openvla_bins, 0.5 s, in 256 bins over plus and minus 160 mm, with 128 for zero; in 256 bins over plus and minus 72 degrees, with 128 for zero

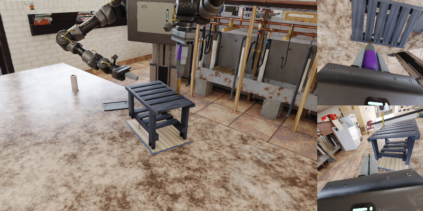R -125 -150 1294, 85 37 -37, -50 39 -77, 2. L 92 -190 992, -6 90 42, -42 -41 81, 33. Base. Camera 624, 3 -90 -44

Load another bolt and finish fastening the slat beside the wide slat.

135 129 125 125 129 127 0 128 129 128 128 128 128 0 128 128 128
